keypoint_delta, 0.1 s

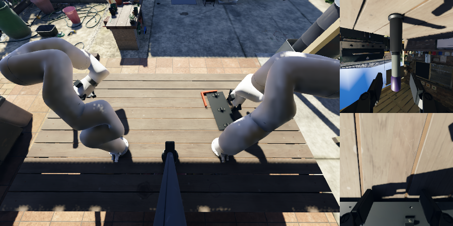R 461 772 471, 1 100 0, 15 0 -99, 89. L -617 630 431, -72 26 -65, 67 0 -74, 56. Camera 788, 0 89 46, 100 0 0

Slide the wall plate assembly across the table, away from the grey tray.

R490501498498500494496500503 L500500500
